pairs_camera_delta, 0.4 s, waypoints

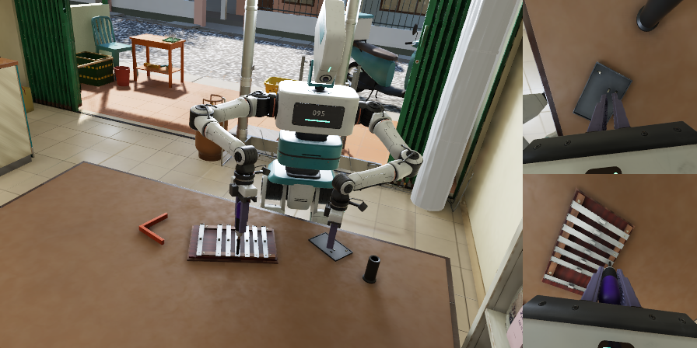R -73 182 1398, -9 94 34, 41 34 -85, 31. L 261 263 1524, -9 88 46, -29 42 -86, 12. Base. Camera 1703, 9 -88 -46

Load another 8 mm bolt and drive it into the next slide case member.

R: position x=-2 y=-10 z=+26 rotation rx=-14.6 ry=-0.7 rz=-1.6 grip=-10 | L: position x=+0 y=+0 z=+0 | base forward=+0 left=+0 turn_left=+0.0
